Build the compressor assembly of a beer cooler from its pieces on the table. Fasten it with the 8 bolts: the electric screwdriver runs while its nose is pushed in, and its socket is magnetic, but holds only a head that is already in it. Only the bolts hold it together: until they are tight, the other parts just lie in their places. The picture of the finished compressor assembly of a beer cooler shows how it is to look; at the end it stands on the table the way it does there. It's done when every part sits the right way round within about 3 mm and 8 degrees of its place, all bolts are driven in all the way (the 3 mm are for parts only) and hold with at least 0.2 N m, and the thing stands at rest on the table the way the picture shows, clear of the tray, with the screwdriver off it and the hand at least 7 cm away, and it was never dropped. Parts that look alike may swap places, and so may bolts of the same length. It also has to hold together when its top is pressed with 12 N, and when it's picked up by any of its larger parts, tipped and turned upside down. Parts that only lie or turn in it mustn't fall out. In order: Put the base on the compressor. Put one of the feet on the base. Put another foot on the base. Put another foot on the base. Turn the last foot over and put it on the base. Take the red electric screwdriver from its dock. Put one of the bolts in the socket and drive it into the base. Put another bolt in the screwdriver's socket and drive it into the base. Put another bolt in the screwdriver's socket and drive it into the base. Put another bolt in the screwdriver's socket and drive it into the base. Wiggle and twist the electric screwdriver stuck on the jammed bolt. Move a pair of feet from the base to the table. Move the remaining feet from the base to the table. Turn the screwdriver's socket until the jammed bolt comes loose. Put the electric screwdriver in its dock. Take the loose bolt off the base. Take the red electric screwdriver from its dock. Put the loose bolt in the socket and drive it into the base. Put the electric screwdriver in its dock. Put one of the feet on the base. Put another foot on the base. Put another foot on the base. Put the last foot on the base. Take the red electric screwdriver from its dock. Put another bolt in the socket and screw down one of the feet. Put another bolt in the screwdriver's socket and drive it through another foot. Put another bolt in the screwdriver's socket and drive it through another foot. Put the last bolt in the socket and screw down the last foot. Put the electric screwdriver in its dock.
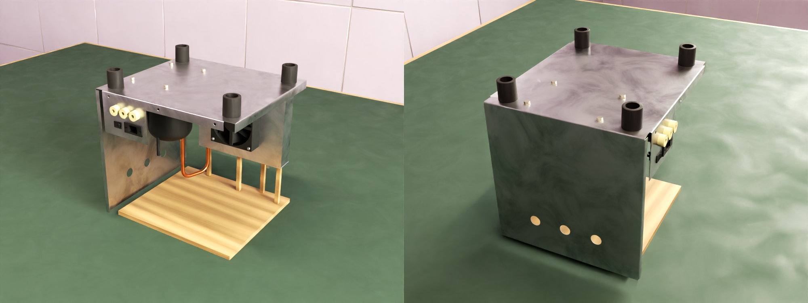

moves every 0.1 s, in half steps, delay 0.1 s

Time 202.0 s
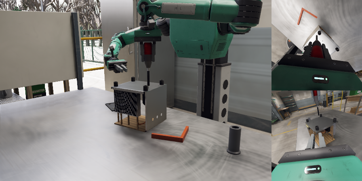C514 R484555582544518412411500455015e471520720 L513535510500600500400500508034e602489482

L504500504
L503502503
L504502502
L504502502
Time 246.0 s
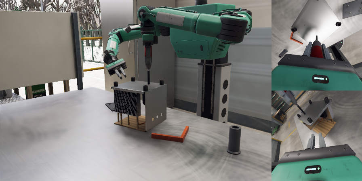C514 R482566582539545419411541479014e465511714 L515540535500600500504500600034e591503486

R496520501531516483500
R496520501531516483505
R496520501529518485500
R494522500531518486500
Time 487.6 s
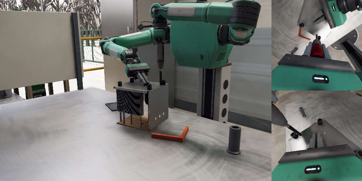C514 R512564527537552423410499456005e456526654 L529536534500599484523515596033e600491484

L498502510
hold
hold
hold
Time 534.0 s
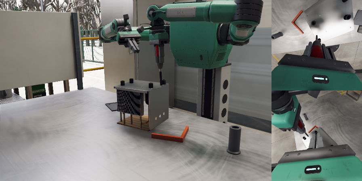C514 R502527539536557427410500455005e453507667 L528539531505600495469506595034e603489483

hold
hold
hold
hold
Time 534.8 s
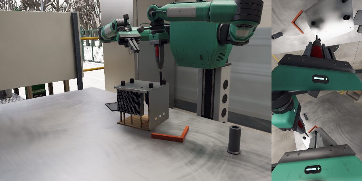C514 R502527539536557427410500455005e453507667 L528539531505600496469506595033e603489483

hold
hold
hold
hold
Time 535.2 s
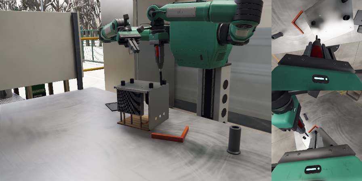C514 R502527539536557427410500455005e453507667 L528539531505600496468506595033e603489483

hold
hold
hold
hold
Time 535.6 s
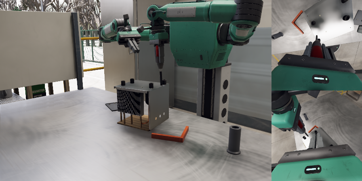C514 R502527539536557427410500455005e453507667 L528539531505600496468506595033e603489483

hold
hold
hold
hold
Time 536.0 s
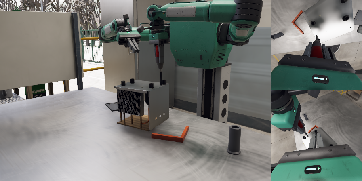C514 R502527539536557427410500455005e453507667 L528539531505600495469506595034e603489483

L501502501501490501500
L500502500501476501500
L500500500500466500500
L501502499501462501500
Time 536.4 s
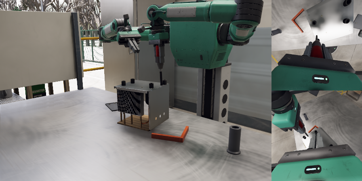C514 R502526539536557427410500455005e453507667 L528539530506600496455506589033e603489483

L501502499501462501500
L500502500501462501500
L500502500500462500500e499494501
L500500500500462500500
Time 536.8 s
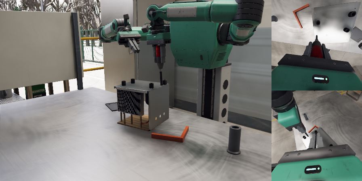C514 R502526539536557427410500455005e453507667 L528539530506600497432506573034e603487483

L499500499503462500500
L499502499503462500500
L501502499504462502500
L500502500503462503500
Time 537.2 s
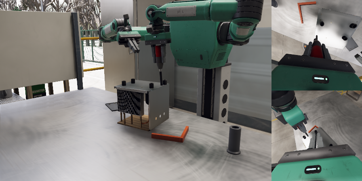C514 R502526539536557427410500455005e453507667 L528539530507600498415507552033e604487483

L500502500503462503500
L500500497504462502500e509498498
L500502497504462502500
L500502500504462502500
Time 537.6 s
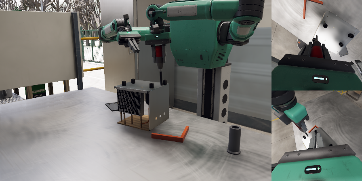C514 R502527539536557427410500455005e453507667 L528539529507600500404507526034e605485483

L500502500504462502500
L499500499504462502500
L499500499505460503500
L501502499504460504500
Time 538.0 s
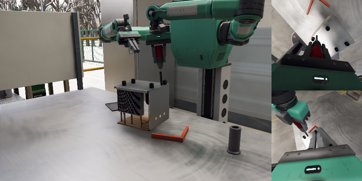C514 R502526539536557427410500455005e453507667 L528539529507600501400507498033e605484483

L501502499504462504500
L500502497505462503500e513500496
L502502496505462503500
L500500497505462503500
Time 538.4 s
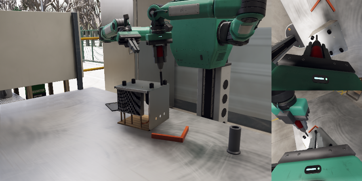C514 R502527539536557427410500455005e453507667 L528539529505600503404506471034e607483483

L500500497504460502500
L500502497504460502500
L500504497504472504500
L500502497504486502500
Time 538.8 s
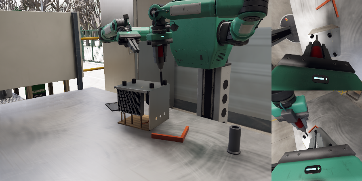C514 R502526539536557427410500455005e453507667 L528539529504600503414505448034e608482483

hold
hold
hold
hold
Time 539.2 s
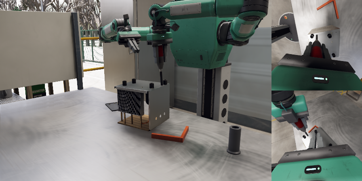C514 R502526539536557427410500455005e453507667 L528539529504600504416505447034e608482483

L499502499504500502500
hold
hold
hold
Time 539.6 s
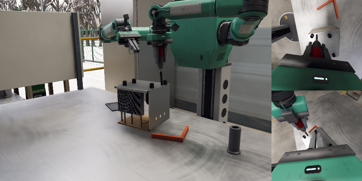C514 R502526539536557427410500455005e453507667 L528539529504600504415505447033e608482483

hold
hold
hold
hold
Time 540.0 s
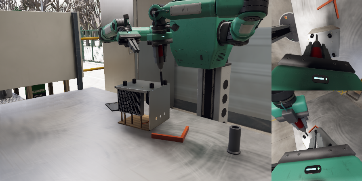C514 R502526539536557427410500455005e453507667 L529539529504600504415505447033e608483483

hold
hold
hold
hold
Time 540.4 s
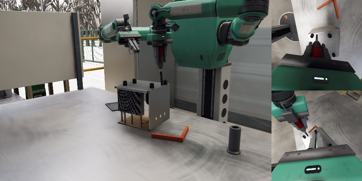C514 R502526539536557427410500455005e453507667 L529539529504600505415506447033e609483483

hold
hold
L497502497
hold
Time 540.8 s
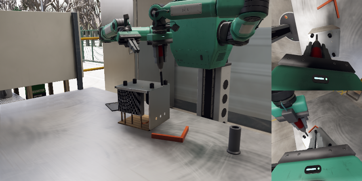C514 R502526539536557427410500455005e453507667 L529539529504600505415505447033e609483483

L499500499
hold
hold
hold
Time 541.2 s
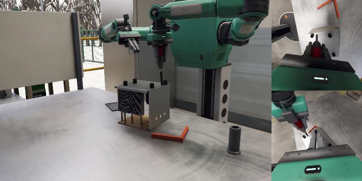C514 R502526539536557427410500455005e453507667 L529539529504600505415506447033e609483483

L497500497
hold
hold
hold
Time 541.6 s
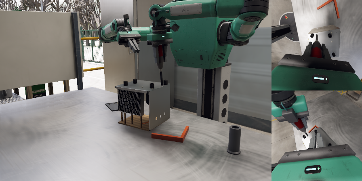C514 R502526539536557427410500455005e453507667 L529539529504600504415506447033e608483483

hold
hold
hold
hold
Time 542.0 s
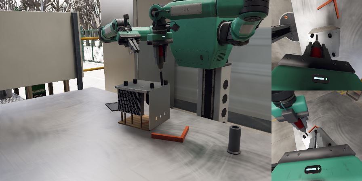C514 R502526539536557427410500455005e453507667 L529539529504600505415506447034e609483483

hold
hold
hold
L496502498
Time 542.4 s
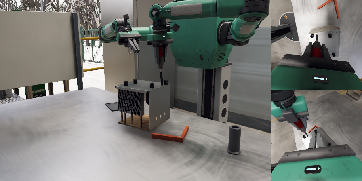C514 R502526539536557427410500455005e453507667 L529539529504600505415506447034e609483483

L496500498
L496502498
L496500498
hold
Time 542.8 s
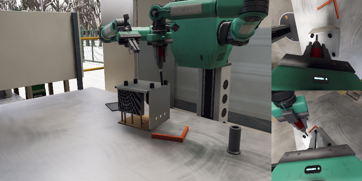C514 R502526539536557427410500455005e453507667 L529539529504600505415506447033e608483483

hold
hold
hold
hold
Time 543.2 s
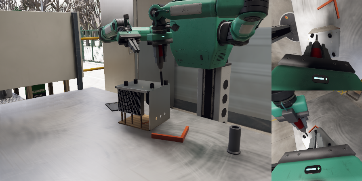C514 R502526539536557427410500455005e453507667 L529539529504600505415506447033e608483483

L496502498
L496502498
hold
hold
